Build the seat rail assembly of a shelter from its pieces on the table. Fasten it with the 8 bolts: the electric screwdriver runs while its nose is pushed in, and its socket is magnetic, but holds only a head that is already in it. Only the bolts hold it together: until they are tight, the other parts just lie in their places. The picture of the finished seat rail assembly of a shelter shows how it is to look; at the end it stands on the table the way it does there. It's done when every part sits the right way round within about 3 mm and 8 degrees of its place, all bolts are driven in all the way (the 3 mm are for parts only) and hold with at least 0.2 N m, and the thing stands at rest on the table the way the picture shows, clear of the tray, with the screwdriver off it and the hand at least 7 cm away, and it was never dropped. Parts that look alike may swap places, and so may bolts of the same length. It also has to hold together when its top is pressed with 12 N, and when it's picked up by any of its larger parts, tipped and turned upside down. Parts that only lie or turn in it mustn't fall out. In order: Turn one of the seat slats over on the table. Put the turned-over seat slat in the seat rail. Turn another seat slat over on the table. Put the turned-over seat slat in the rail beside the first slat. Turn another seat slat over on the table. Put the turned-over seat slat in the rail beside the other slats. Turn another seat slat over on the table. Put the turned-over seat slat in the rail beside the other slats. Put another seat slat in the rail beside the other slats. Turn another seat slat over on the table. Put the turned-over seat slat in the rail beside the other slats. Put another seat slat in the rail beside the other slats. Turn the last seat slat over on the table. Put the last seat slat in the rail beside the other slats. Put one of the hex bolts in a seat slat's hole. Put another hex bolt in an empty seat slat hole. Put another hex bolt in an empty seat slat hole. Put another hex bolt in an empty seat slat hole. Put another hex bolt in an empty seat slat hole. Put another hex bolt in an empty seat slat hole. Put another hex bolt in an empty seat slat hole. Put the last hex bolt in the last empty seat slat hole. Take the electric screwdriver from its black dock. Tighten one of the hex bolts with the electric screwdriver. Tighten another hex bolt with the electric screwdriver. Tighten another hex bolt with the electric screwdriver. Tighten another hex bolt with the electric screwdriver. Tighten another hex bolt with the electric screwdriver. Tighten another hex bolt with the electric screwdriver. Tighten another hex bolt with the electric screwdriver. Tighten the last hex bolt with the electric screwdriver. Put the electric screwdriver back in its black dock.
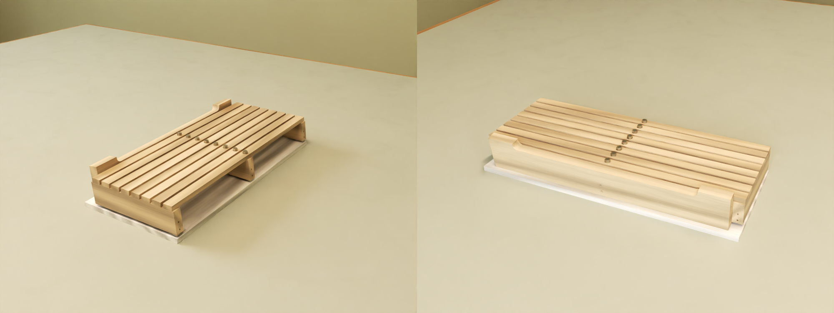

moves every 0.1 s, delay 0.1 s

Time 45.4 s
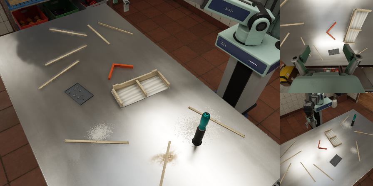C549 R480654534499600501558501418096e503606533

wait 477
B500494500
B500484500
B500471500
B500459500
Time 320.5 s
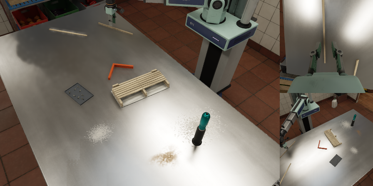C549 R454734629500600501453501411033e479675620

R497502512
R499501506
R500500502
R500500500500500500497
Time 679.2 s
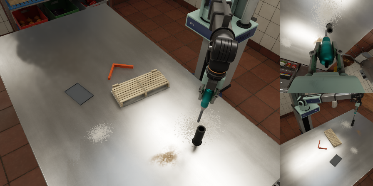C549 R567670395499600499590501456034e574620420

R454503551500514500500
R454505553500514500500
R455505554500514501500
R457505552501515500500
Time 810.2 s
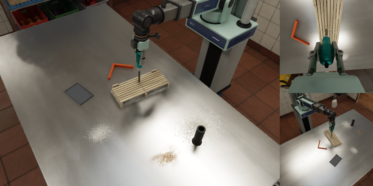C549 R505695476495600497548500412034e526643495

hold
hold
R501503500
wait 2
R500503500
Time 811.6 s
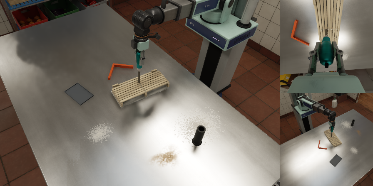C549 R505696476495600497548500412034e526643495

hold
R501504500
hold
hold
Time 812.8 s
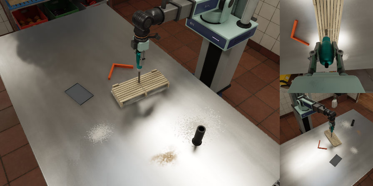C549 R505696476495600497548500412034e526644495

hold
hold
hold
hold
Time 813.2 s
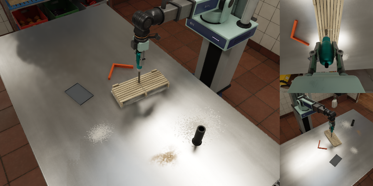C549 R505697476495600497548500412034e526644495

R500505500
hold
hold
hold
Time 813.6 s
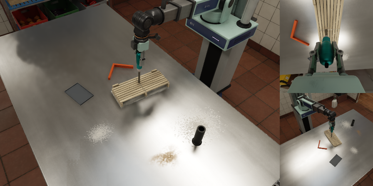C549 R505697476495600497548500412034e525644495

R501505500
hold
hold
R500505500
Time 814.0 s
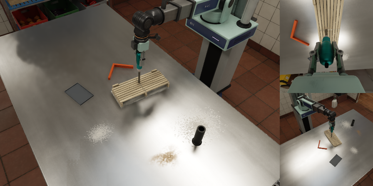C549 R505697476495600497548500412034e526644495

hold
R500505500
hold
hold
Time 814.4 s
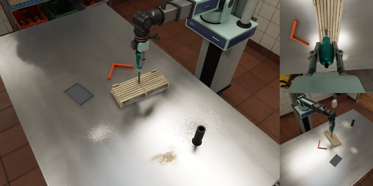C549 R505697476495600497548500412034e526644495

hold
R500505500
hold
hold
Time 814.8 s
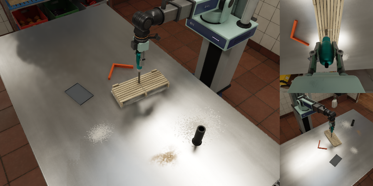C549 R505697476495600497548500412034e526645495

hold
R501505500
hold
hold
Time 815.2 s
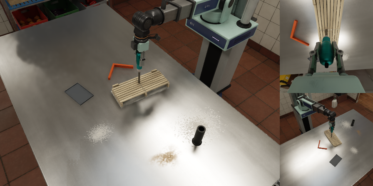C549 R505697476495600497548500412034e526645495

R500505500
hold
R500505500
hold
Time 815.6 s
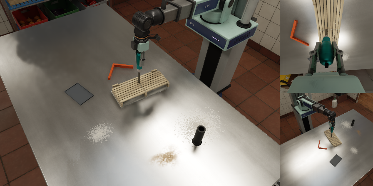C549 R505697476495600497548500412034e526645495

hold
hold
hold
hold
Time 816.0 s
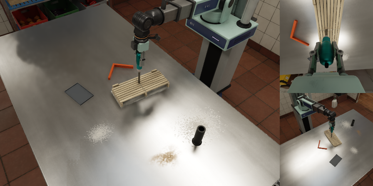C549 R505697476495600497548500412034e526645495

hold
R500506500
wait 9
R500505500
R500502500
R500499500
R502498499500500501500
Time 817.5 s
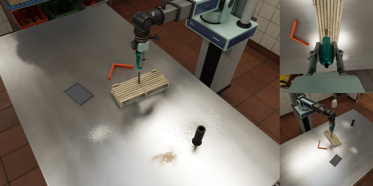C549 R505697476495600497548500412034e525644495

R506499499500500504500
R513502499500500509500
R519503499500500513500
R524506499500500516500
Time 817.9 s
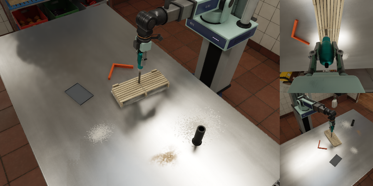C549 R507697476489599498548503412034e529644495

R526508499500500517500
R527508500500500518500
R526508501500500517500
R522507501500500515500
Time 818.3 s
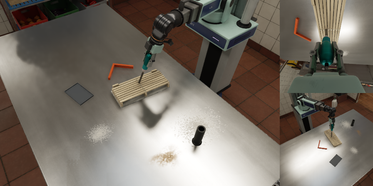C549 R517698475465594498546515412034e552649496

R518507501500500512500
R514506500500500509500
R511505500500500507500
R507498499500500504500
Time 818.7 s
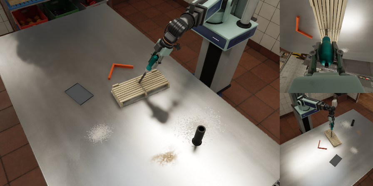C549 R522700475453588498543521412034e562653498

R504491500
R498485500500500498500
R493485501500500496500
R485486503500500491500
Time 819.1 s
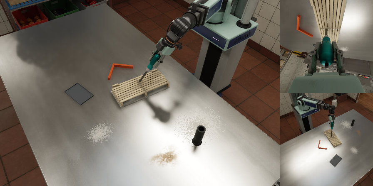C549 R523698475452588498543521412034e565652498

R478487504500500486500
R473486504500500483500
R470485504499500481500
R470484504499500481500
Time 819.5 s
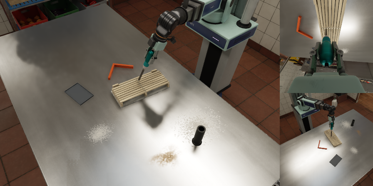C549 R516693477467594498546514412034e552645497

R471485504499500482500
R474488504500500485500
R479491503500500487500
R484494503500500491500
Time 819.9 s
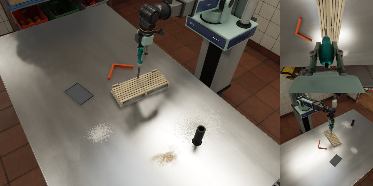C549 R506689478487599497548504412034e533638497

R489496502500500494500
R494497501500500496500
hold
R499499500
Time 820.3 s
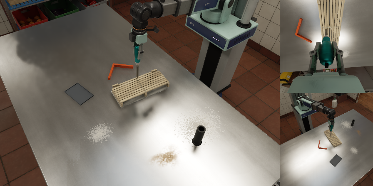C549 R502688479495600497548500412034e523636497

hold
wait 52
R500501500
R501504500
R502507500
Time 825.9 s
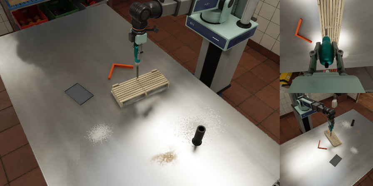C549 R502688478496600497548500412034e523637497

R502508501
R502509501
R501508501
R501508500
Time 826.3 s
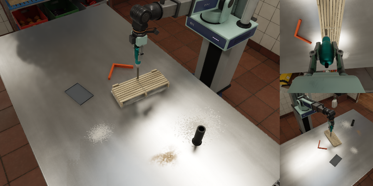C549 R503692479495600497548500412034e524640497

R501507500
R501506500
R501504500
hold
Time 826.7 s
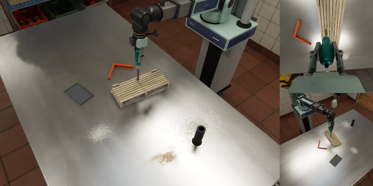C549 R503694479496600497548500412034e524642497

hold
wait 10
R499499501
hold
hold
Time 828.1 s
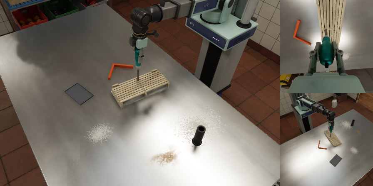C549 R503694479495600497548500412034e524642497

R500499500
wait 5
R500500500
R500502500
R500503500
R500504500
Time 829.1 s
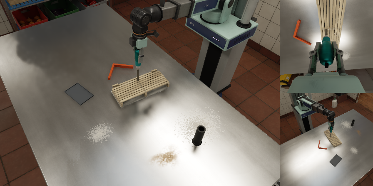C549 R503695479495600497548500412034e524642497

hold
hold
hold
hold
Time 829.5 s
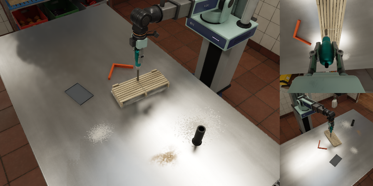C549 R503695479495600497548500412034e524643497

hold
hold
R501502500
hold
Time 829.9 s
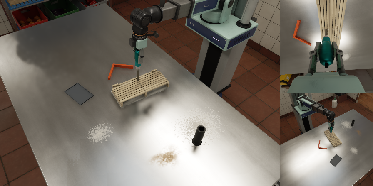C549 R503695479495600497548500412034e524643497

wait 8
R500502500
hold
R500503500
hold
hold
hold
R500503500
hold
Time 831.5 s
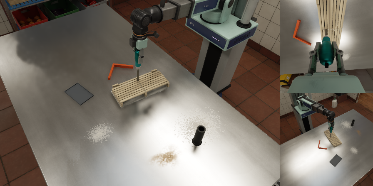C549 R503696479495600497548500412034e524643497

hold
hold
R500503500
hold
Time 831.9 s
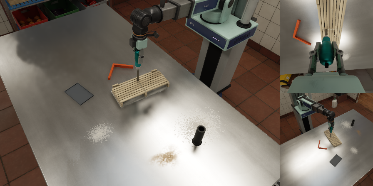C549 R503696479495600497548500412034e524643497

hold
hold
hold
hold
